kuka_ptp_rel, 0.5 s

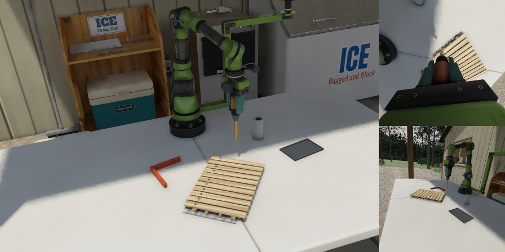R joints 21 4 41 105 -27 86 62, 332 108 997, 0 1 -100, 92 40 0, 33. Camera 1477 -346 1622, -85 20 -49, 27 96 -8

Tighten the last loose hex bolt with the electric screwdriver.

PTP_REL {A1 4.92, A2 12.92, A3 -4.51, A4 -10.35, A5 -7.78, A6 -0.28, A7 16.40}
GRIP(0.0)
